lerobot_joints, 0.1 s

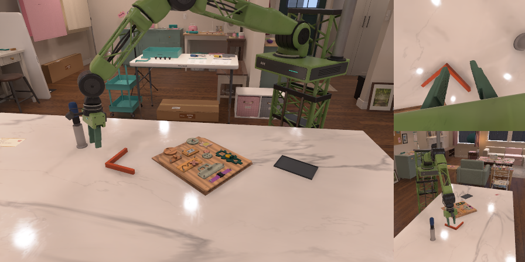R joints 1 71 65 6 38 -15, 1110 -12 85, 11 6 -99, 17 -98 -3, 46. Torso joints 816. Base. Camera 1229 943 593, -47 -76 -45, -85 52 0
{"j1.pos": 1.4, "j2.pos": 70.7, "j3.pos": 64.8, "j4.pos": 5.5, "j5.pos": 38.1, "j6.pos": -15.3, "grip.pos": 44, "t1.pos": 815.6, "forward.pos": 0.0, "left.pos": 0.0, "turn_left.pos": 0.0}

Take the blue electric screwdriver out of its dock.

{"j1.pos": 1.5, "j2.pos": 70.3, "j3.pos": 65.5, "j4.pos": 5.6, "j5.pos": 37.9, "j6.pos": -15.5, "grip.pos": 44, "t1.pos": 815.7, "forward.pos": 0.0, "left.pos": 0.0, "turn_left.pos": 0.0}
